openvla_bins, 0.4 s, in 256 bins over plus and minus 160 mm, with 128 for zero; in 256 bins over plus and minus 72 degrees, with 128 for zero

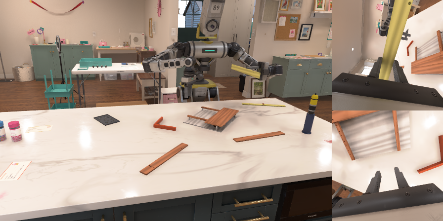R 137 -96 1500, -2 94 34, -52 28 -80, 38. L 506 -240 1472, -97 7 -25, -2 94 34, 31. Base. Camera 559, 2 -94 -34

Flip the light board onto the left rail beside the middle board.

157 132 121 128 121 125 87 155 123 142 128 121 125 49 92 126 143
